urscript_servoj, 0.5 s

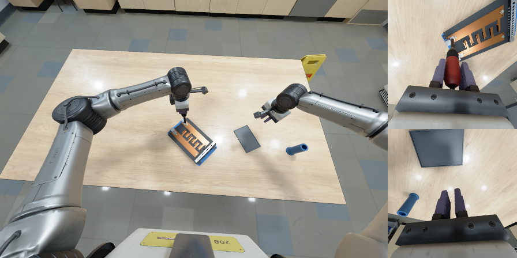R joints 91 55 -113 98 87 -67 -81, 518 -340 159, 0 0 -100, 83 56 0, 13. L joints 73 25 -81 95 74 -93 -13, 526 72 201, 0 1 -100, -99 -16 0, 29. Torso joints 370. Base. Camera 216 3 733, 36 2 -93, 5 -100 0
servoj([1.5844, 0.9546, -1.9795, 1.7033, 1.5267, -1.1749, -1.4130]) # right
rq_move(220) # right
servoj([1.2715, 0.4294, -1.4201, 1.6501, 1.2989, -1.6270, -0.2205]) # left
rq_move(175) # left
set_torso([0.370])
set_base([0.000, 0.000, 0.0000])

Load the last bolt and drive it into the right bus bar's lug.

servoj([1.2583, 0.4269, -1.4271, 1.6430, 1.2851, -1.6149, -0.2236]) # left
rq_move(255) # left
set_base([0.000, 0.000, 0.0002])
